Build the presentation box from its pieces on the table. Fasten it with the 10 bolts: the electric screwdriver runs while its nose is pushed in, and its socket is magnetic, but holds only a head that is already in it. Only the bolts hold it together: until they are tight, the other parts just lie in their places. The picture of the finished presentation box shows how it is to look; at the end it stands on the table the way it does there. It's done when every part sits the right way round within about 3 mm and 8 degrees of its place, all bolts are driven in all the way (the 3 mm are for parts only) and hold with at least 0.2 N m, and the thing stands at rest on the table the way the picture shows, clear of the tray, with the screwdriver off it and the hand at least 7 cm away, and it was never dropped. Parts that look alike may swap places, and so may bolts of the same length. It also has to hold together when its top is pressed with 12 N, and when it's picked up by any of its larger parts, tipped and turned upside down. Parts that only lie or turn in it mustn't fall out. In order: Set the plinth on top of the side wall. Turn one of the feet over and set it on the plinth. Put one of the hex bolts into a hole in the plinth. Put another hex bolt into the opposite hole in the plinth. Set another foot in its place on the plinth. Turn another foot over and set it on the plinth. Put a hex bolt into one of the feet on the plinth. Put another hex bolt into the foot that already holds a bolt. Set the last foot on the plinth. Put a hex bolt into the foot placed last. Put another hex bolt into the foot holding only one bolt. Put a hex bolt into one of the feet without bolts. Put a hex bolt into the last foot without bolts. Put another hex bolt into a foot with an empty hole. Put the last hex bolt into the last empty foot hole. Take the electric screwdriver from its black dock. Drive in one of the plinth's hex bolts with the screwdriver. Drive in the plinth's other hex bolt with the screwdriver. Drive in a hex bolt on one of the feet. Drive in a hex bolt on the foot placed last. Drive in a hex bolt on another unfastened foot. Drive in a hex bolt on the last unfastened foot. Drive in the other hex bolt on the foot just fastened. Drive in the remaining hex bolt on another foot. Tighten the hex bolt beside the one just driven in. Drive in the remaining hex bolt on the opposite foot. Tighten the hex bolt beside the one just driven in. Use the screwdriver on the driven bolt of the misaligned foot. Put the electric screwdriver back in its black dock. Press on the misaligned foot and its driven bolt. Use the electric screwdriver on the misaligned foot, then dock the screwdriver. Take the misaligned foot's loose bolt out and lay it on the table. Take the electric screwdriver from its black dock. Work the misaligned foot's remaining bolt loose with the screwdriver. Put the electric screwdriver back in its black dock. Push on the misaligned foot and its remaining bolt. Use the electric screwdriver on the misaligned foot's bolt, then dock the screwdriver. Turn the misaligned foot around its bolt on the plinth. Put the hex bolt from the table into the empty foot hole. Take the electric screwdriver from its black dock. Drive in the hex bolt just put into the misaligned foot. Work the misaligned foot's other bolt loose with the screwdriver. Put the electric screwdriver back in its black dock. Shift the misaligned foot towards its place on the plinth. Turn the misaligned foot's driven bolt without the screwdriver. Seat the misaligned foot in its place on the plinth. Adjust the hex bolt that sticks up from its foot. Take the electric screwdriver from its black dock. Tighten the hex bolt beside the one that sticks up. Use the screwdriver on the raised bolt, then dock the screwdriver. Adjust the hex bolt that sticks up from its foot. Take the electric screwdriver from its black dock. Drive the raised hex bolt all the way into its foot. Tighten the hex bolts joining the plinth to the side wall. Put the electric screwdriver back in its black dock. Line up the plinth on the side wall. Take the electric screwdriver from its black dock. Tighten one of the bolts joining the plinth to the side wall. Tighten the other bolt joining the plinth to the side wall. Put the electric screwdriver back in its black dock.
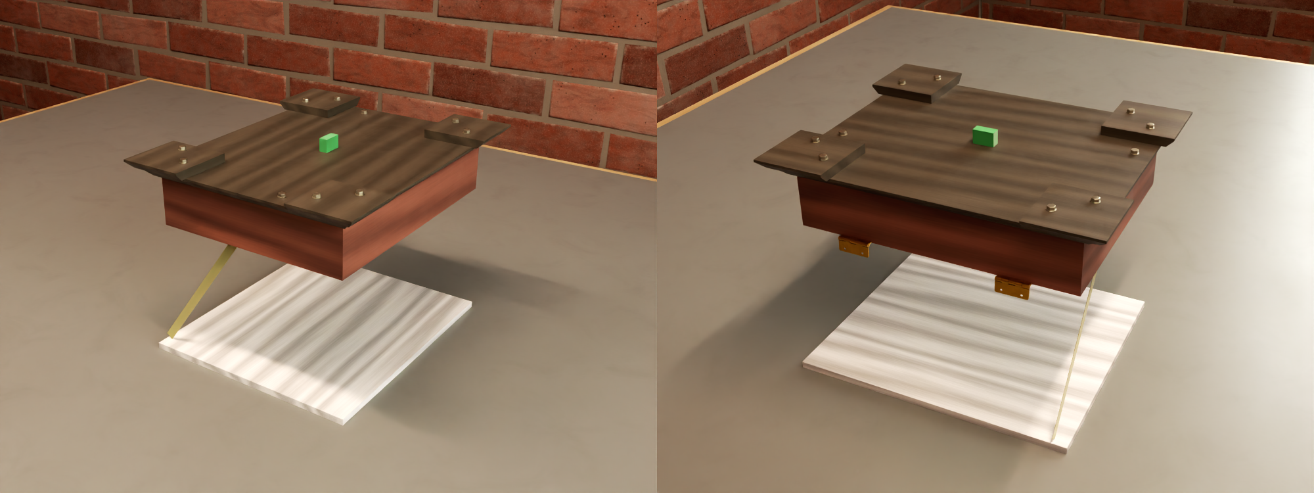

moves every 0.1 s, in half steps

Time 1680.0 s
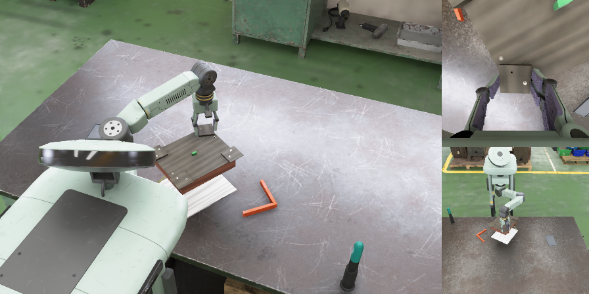C544 R480807601499600502402500479058e412765544

hold
hold
hold
hold
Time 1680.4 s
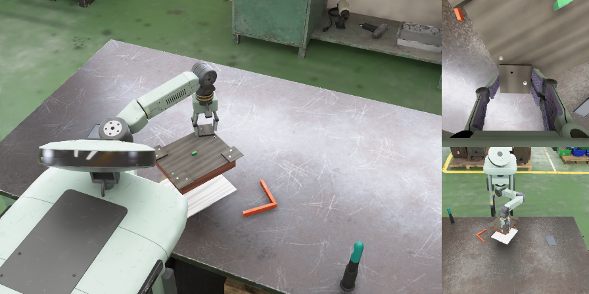C544 R480807601499600502402500479058e412765544

hold
hold
hold
hold
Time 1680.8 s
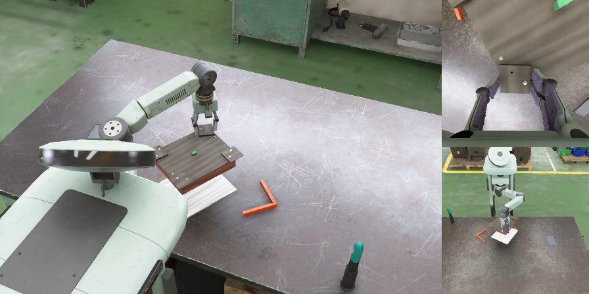C544 R480807601499600502402500479058e412765544

hold
R500510502
R500510502500494498500
R500510502500492498500
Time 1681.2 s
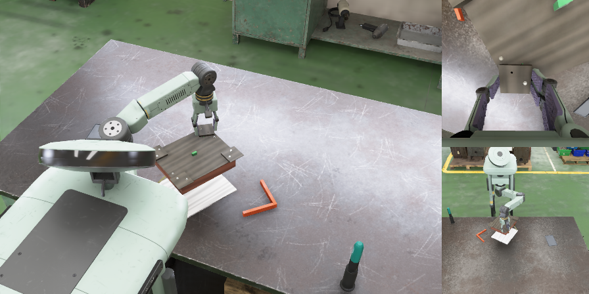C544 R480807601499600502402500479058e412765544

R500510502500490498500
hold
hold
hold
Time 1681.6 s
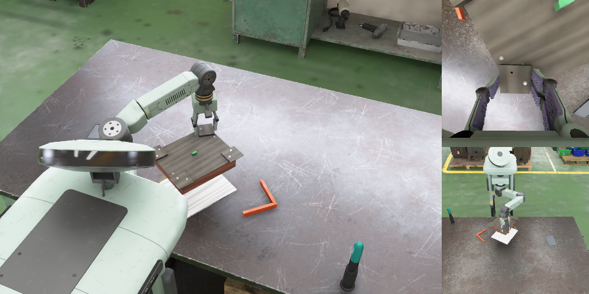C544 R480807601500600502402500478058e412765544

hold
hold
hold
hold
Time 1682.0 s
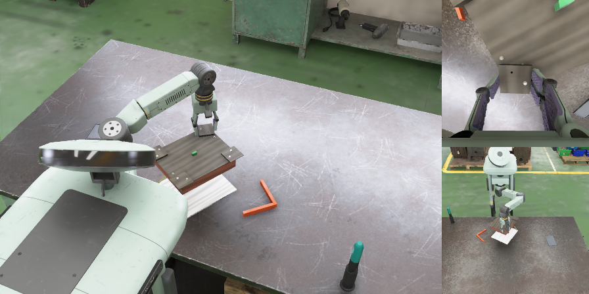C544 R480807601500600502402500478058e412765544

hold
R500510502500490500500
R500510502500488500500
hold
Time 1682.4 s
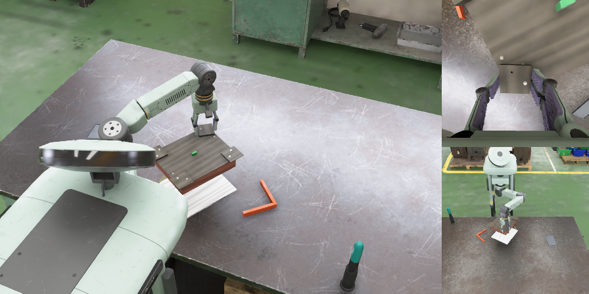C544 R480807601500600502403500475059e412765544

hold
hold
hold
hold
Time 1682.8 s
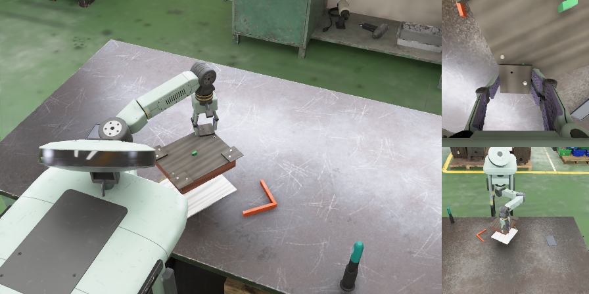C544 R480807601500600502404500473058e412765544

hold
hold
hold
hold
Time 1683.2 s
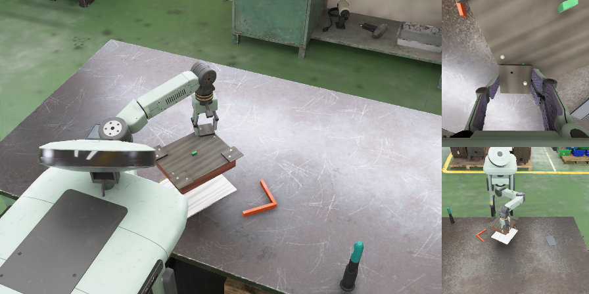C544 R480807601500600502404500473058e412765544

hold
hold
hold
hold
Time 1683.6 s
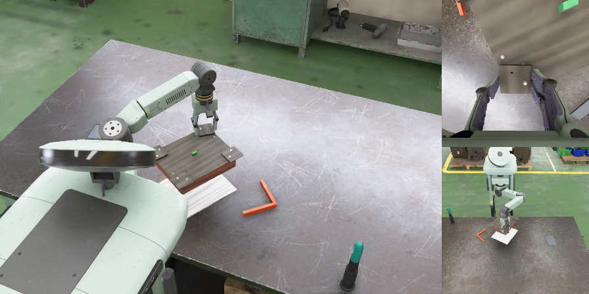C544 R480807601500600502404500473058e412765544

hold
hold
R500510502500498500500
R500510502500496500500
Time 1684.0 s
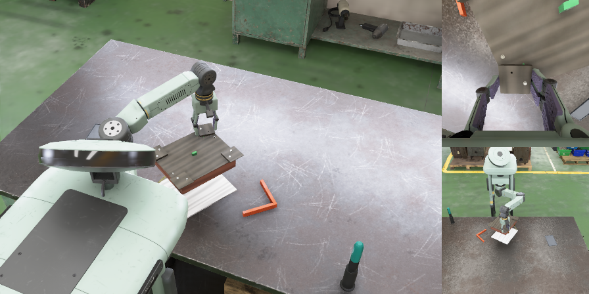C544 R480807601500600502404500473058e412765544

R500510502500494500500
hold
hold
hold
